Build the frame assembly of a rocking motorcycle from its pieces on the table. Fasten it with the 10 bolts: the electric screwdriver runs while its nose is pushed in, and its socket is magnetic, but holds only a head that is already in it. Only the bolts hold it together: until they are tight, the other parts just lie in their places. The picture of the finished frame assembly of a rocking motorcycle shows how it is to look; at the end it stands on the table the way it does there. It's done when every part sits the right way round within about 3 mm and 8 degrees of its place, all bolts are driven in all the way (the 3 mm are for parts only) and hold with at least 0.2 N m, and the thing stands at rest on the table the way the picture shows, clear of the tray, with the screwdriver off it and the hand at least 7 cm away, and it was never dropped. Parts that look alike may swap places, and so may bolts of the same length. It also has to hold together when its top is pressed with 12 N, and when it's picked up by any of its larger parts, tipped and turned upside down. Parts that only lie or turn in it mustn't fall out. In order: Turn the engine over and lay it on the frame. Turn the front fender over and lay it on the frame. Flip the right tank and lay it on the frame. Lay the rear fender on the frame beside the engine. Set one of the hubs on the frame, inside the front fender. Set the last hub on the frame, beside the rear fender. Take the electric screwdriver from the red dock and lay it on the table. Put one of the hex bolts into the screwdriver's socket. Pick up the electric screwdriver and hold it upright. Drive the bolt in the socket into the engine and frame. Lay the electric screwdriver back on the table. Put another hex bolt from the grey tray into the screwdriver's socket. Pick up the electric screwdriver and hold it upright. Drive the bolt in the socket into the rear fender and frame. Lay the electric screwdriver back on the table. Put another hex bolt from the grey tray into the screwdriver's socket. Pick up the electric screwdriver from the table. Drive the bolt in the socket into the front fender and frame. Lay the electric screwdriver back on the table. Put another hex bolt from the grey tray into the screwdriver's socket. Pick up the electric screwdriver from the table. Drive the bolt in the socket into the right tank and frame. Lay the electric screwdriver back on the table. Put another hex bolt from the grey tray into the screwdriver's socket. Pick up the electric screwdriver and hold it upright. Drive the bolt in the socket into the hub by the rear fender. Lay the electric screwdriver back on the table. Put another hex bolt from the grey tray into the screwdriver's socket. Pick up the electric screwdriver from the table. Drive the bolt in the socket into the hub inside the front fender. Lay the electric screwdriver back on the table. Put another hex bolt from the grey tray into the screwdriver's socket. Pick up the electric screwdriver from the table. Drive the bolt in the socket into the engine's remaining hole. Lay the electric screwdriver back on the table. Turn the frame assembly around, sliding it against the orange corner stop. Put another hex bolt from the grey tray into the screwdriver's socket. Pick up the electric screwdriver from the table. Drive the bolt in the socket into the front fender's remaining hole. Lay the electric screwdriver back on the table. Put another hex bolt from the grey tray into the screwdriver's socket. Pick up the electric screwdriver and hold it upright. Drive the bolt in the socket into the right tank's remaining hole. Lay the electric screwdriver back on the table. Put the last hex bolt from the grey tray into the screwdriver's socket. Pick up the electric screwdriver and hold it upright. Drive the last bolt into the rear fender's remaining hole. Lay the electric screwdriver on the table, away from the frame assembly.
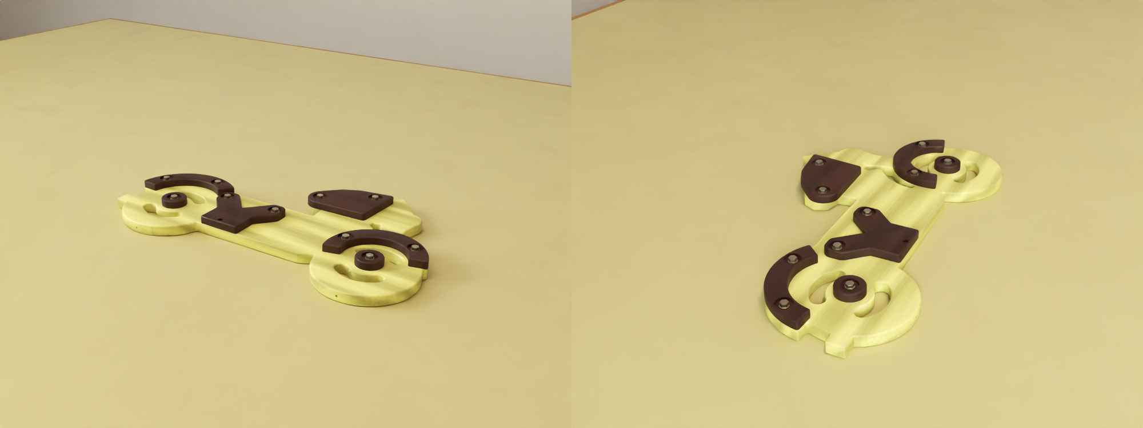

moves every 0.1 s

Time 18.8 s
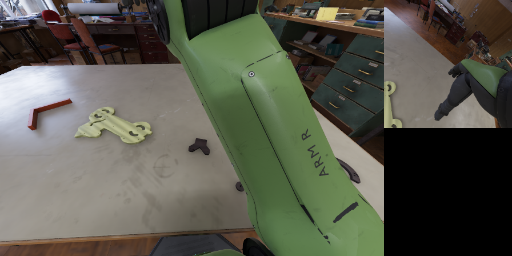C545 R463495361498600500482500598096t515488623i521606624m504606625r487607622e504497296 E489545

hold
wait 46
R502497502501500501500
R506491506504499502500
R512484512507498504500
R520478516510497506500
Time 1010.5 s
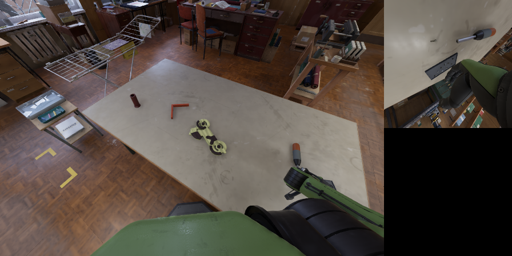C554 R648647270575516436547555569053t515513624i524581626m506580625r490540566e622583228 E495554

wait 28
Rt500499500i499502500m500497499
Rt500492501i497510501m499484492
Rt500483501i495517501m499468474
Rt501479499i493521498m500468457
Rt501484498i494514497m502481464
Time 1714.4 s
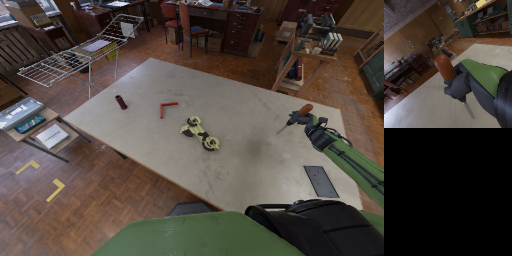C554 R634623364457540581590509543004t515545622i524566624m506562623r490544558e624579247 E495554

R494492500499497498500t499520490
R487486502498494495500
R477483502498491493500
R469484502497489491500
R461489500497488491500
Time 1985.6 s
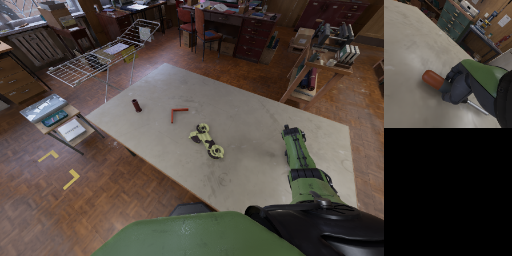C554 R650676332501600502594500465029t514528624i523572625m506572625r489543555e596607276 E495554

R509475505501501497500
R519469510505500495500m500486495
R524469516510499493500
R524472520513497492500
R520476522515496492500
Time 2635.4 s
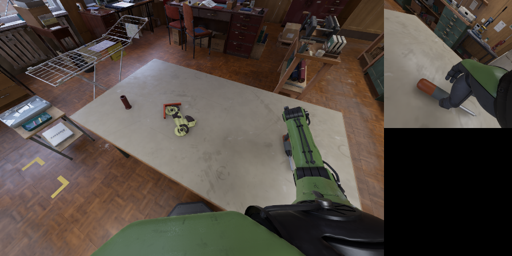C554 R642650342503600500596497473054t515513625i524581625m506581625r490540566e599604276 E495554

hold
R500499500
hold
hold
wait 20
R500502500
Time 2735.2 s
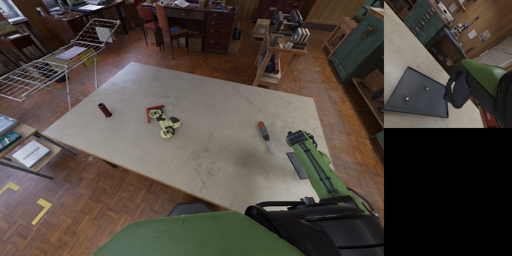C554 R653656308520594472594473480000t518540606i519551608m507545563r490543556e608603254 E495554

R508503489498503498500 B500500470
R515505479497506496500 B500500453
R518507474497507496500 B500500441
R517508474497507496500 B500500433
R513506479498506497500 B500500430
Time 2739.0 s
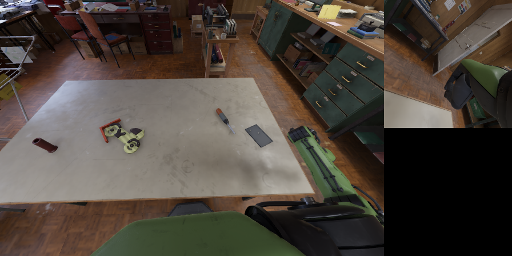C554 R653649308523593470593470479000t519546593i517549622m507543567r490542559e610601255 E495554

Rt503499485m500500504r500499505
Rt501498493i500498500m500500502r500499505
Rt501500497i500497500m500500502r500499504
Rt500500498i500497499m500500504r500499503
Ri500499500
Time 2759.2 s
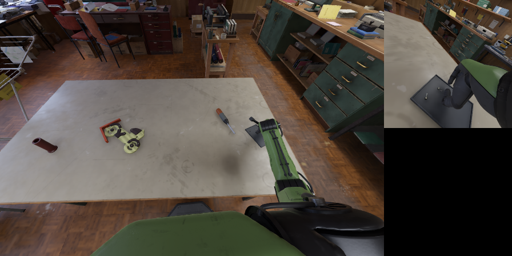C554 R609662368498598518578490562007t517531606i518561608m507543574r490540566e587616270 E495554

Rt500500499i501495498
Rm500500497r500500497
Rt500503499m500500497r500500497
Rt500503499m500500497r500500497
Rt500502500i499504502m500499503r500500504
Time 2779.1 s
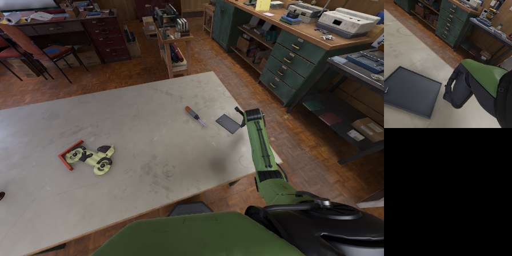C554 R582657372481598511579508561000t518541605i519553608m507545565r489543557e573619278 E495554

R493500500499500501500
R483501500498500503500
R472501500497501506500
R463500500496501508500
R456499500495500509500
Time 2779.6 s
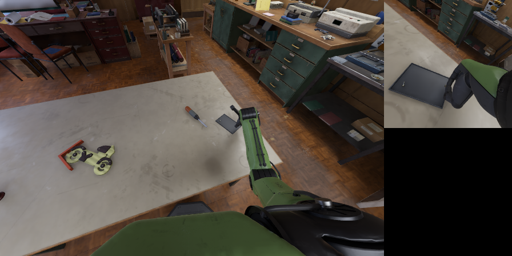C554 R571657372474596507579517559000t518541606i519553608m507545565r489543557e567620280 E495554

R453498499494500509500
R452498499494500509500
R452499498494499509500
R452504497493499509500
R452509497492499509500
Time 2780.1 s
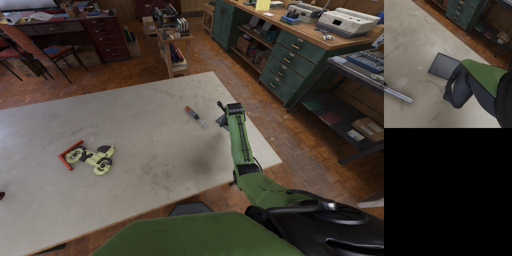C554 R546657371459591497574536557000t518541606i519553608m507545565r489543557e553621285 E495554

R457515498493500508500
R465518499494500506500
R474517501496500505500
R482512504498500503500
R490506505
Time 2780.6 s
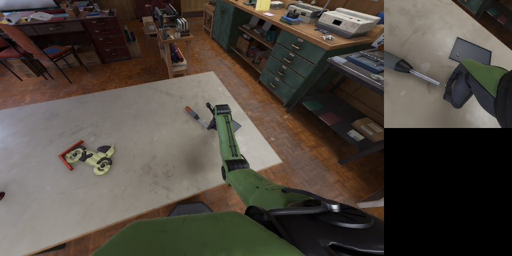C554 R530664370449585488569549553000t518541606i519553608m507545565r489543557e544619289 E495554

R496502503500500501500
hold
hold
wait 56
R499500501
R498500502
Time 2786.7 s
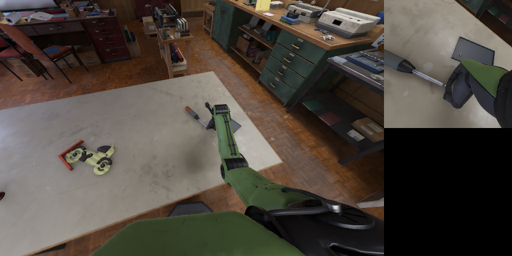C554 R529665371449585488569549553000t518541606i519553608m507545565r489543557e543618289 E495554

R498500503
R498499504
hold
R499500501
R499501501
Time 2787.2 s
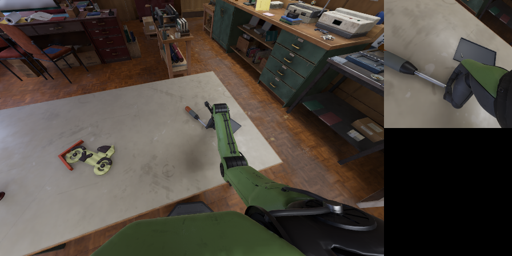C554 R528665373448585488569549553000t518541606i519553608m507545565r489543557e542617291 E495554

R498500502
R498499502500500500500
hold
R499500501
hold
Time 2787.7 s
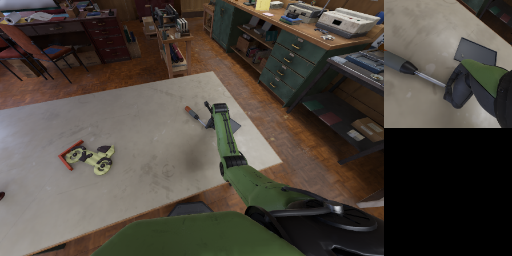C554 R527665373448585488569550553000t517541606i519553608m507545565r489543557e542617291 E495554

hold
hold
hold
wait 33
R500500500
hold
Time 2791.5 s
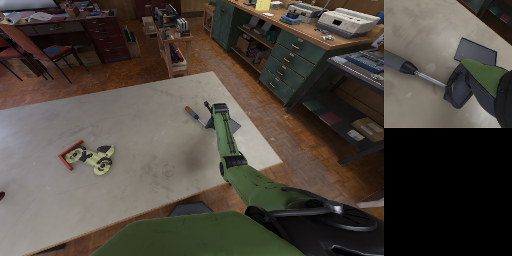C554 R527665373448585488569550553000t517541606i519553608m507545565r489543557e542617291 E495554

R501500499
R502499498500501500500
R503500497
R502500497
hold
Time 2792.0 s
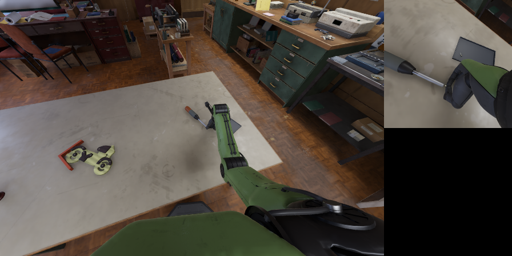C554 R528665372448585489569549553000t517541606i519553608m507545565r489543557e543618290 E495554

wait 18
Ri500498499
hold
hold
hold
hold
hold
hold
hold
Rt502504498
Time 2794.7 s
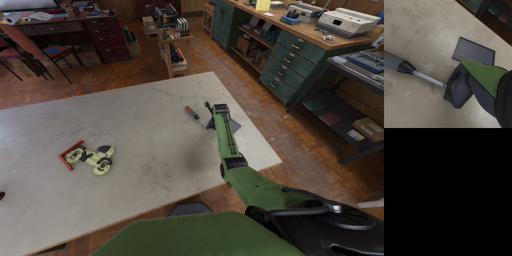C554 R528665372448585488569549553000t517541606i519554608m507545565r489543557e543618290 E495554

hold
hold
hold
hold
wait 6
Rt500504497
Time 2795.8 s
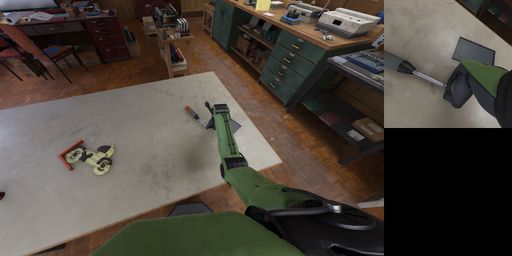C554 R528665372448585488569549553000t518541606i519554608m507545565r489543557e543618290 E495554

hold
hold
hold
hold
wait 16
R500500500502499500500
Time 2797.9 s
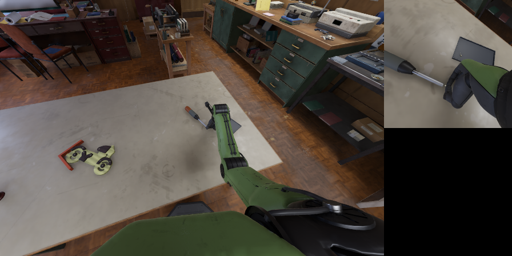C554 R528665372448585488569549553000t518541606i519554608m507545565r489543557e543618290 E495554

R499501500503499500500
R499501500503499500500
R499500501502499500500
R500500501502499500500
R500500501503499500500
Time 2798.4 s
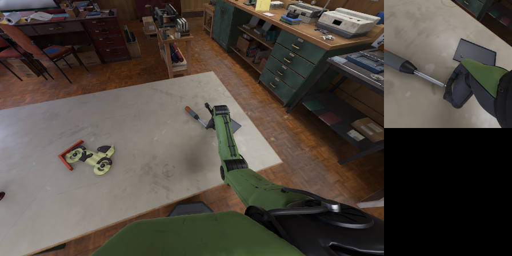C554 R528665372448585491568547556000t518541606i519554608m507545565r489543557e543619288 E495554

R500500500503499500500
R499499500503499500500
R499500500503499500500
R499500500503499500500
R499500500502499500500
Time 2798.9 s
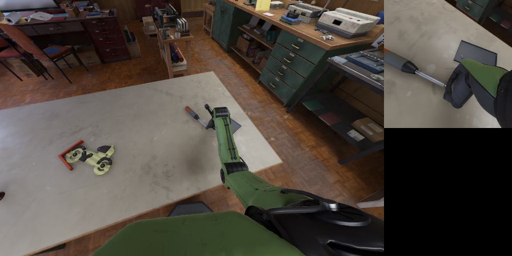C554 R528665372449586495567544560000t518541606i519554608m507545565r489543557e543621286 E495554

R498500501i501497498
R498500502
R498500503501500500500
R498500503
Rt501503498
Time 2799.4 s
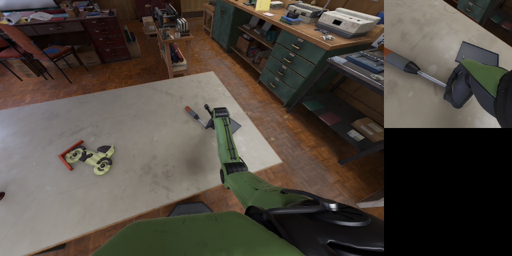C554 R527665373448586496566543561000t518541605i519554607m507545565r489543557e542620286 E495554

R499500501500500500500
hold
hold
hold
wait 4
Ri500498499
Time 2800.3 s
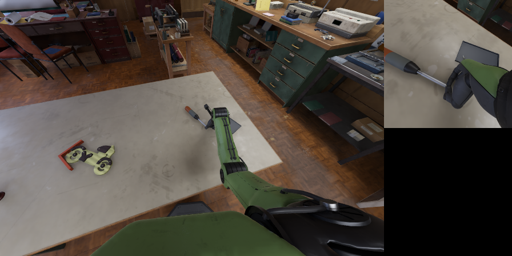C554 R527665373448585496566543561000t518541605i519554607m507545565r489543557e542620286 E495554

hold
hold
hold
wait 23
Ri500498500
Rt500502499i500499500
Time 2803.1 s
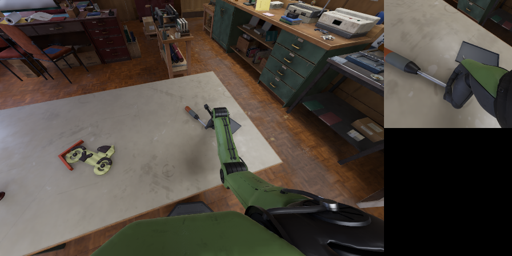C554 R527665373448585496566543561000t518541605i519554607m507545565r489543557e542620286 E495554

Rt500501500i500499500
R500498500t500499500i500501500
R500492500t500497500i500503500
R500485500t500495500i500504499
R500477500t500493501i499507500m500500502r500499501
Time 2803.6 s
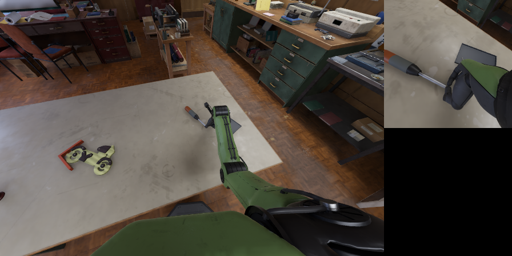C554 R527662373448585496566543561000t518538606i519556607m507545565r489543557e542620286 E495554

R500473500501499500500m500499505r500499505
R500473500502499499500m500499507r501498506
R500478500t500498500r501498506
R500488500501499500500m499500504r500499505
Rr500500503
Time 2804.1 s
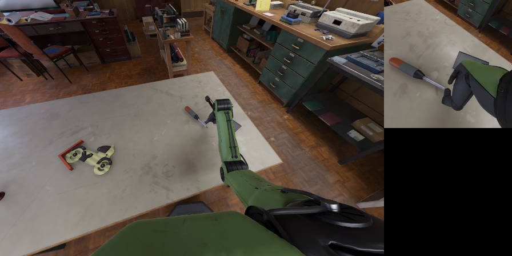C554 R527650373449586498566541563006t518532606i518562608m506544572r490540565e543620287 E495554

R499500500m500500502
hold
Rm500500501
hold
hold
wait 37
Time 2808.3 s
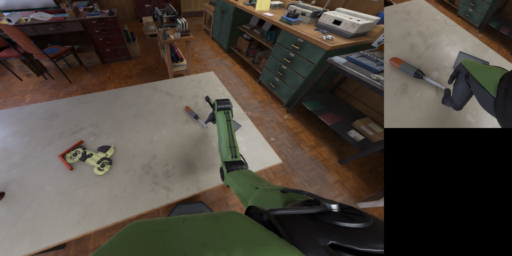C554 R527650373449586497566541563006t518532606i518562608m506543574r490540566e542620287 E495554

hold
hold
hold
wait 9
R500496500
R500492500
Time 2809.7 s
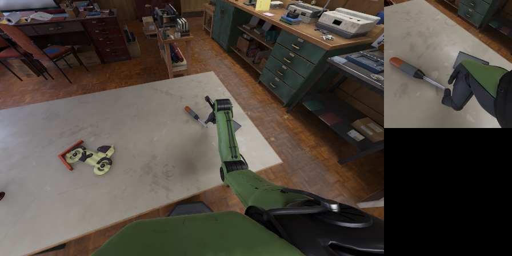C554 R527650373449586497566541563006t518532606i518562608m506543574r490540566e542619287 E495554

R500488501
R500487501
R500491500
hold
hold
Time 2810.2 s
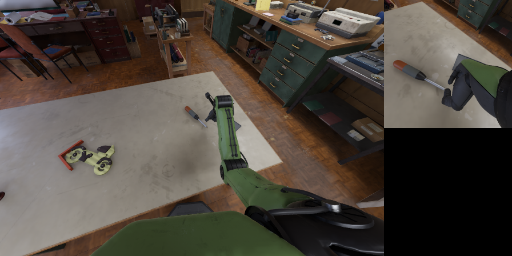C554 R527645374449586498566541563006t518532606i518562608m506543574r490540566e542619289 E495554

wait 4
Rt500499501i500501502m500500501
Rt500493509i499510511m499501512
Rt501477517i501525517m499511532
Rt499464515i504536513m498540546
Rt498466507i504528505m501559537
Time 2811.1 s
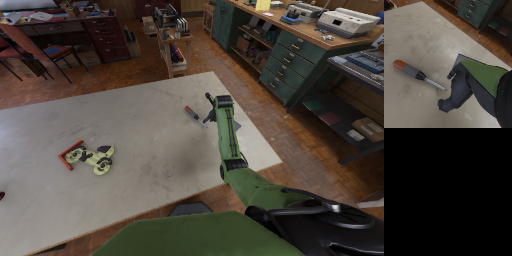C554 R527645373449586497566541563063t517503624i520595626m505567617r490540566e542619289 E495554

Rt498478500m501550517
Rt498491499i503506499m502524502
Rt499496499i503504499m501509499
hold
hold
hold
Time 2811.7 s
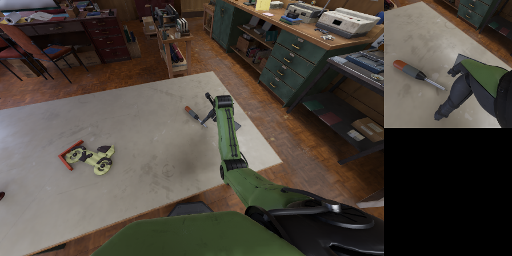C554 R527645373449586497566541563096t515488623i524606624m506606625r490540566e542619289 E495554

hold
Rt500506502i500497501m500497500
R503500500500502500500t500517502i500489501m500488500
R508500500500504500500t500517501i500488500m500487500
R512500500500506500500i500490499m500488500
R512499501500507500500t500509499i500490499m500488500
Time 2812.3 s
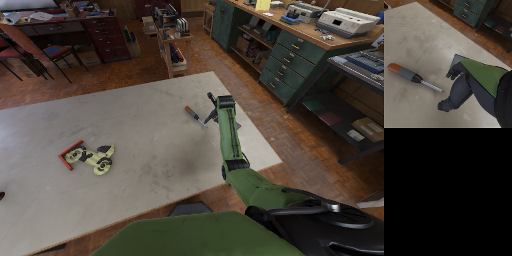C554 R530645374449586501570541559071t515506624i524591625m506591625r490540566e544619289 E495554

R509499501500505500500t500507500i500494500m500488500
Ri500494500m500495500
Ri500498500m500501500
Rt500506500i500497500m500499500r500500499
Rt500508500i500496501m500497500r500500497
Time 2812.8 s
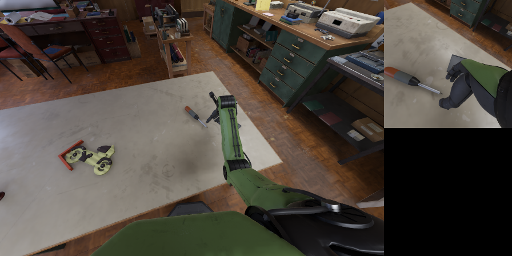C554 R532645374449586502571541557055t515514624i524584625m506584625r490540565e545619289 E495554

hold
Rt500496500i500498500r500500502
R499500500 B500500504
R495500501500499501500 B500500512
R487500502500497501500t500498500 B500500524
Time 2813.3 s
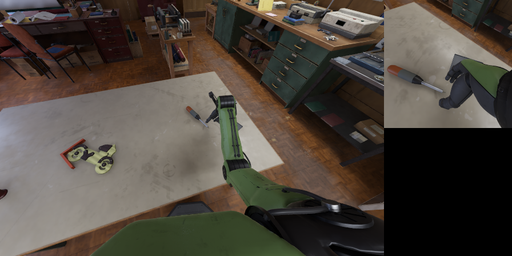C554 R530645374448585502570542557054t515513624i524581625m506581625r490540566e545619288 E495554

R480500504499495502500 B500500535
R477500505499494502500 B500500546
R476500505500494502500 B500500555
R478500504500495502500 B500500563
R479500503500495502500 B500500570
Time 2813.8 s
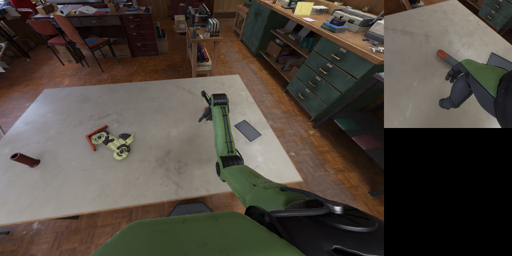C554 R519645376445583496563545564054t515512624i524581625m506581625r490540566e540617290 E495554

R481500502500496502500 B500500576
R484500502500496502500 B500500579
R488500501500497501500 B500500582
R492499501500498501500 B500500583
R495499500 B500500582
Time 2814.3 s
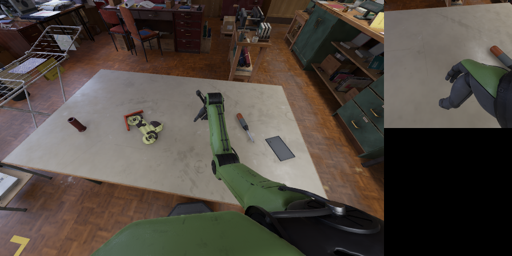C554 R512645377444582492558546567054t515512624i524581625m506581625r490540566e537615292 E495554

R499500500 B500500579
R503500499 B500500575
R507500499501502499500 B500500569
R511500498501503499500 B500500562
R514500498500503499500 B500500553
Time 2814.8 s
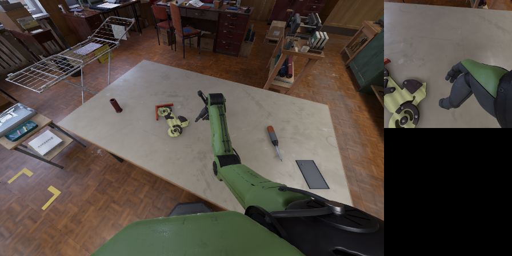C554 R516645376444583494560545566054t515512624i524581625m506581625r490540566e537616291 E495554

R517500497500504498500 B500500544
R519499497500505498500 B500500534
R521500496500505498500 B500500523
R523500496500506498500 B500500511
R525500495500506497500
